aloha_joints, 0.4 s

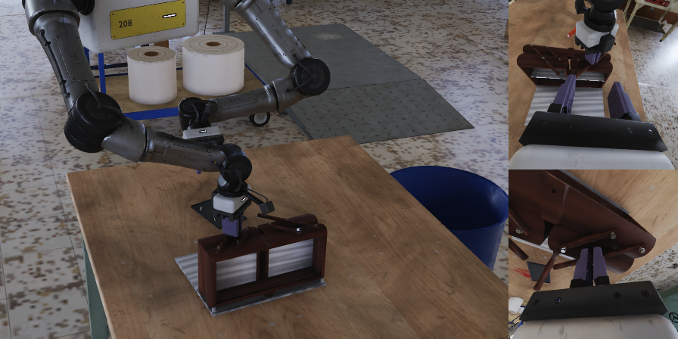R joints 59 12 -100 78 62 -69 -134, 468 -4 184, 0 1 -100, 47 -88 -1, 6. L joints 41 28 -116 123 -43 -92 -81, 307 41 274, 90 -25 -36, -27 -96 -1, 54. Torso joints 583. Base. Camera 1778 -906 1174, -71 52 -46, 58 81 2
[0.708, 0.490, -2.023, 2.145, -0.747, -1.603, -1.407, 0.57, 1.032, 0.218, -1.744, 1.367, 1.083, -1.205, -2.342, 0.06, 0.583, 0.000, 0.000, 0.000]

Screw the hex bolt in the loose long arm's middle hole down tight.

[0.708, 0.489, -2.022, 2.147, -0.747, -1.605, -1.409, 0.57, 0.940, 0.247, -1.604, 1.381, 0.985, -1.291, -1.444, 0.00, 0.582, 0.000, 0.000, 0.000]
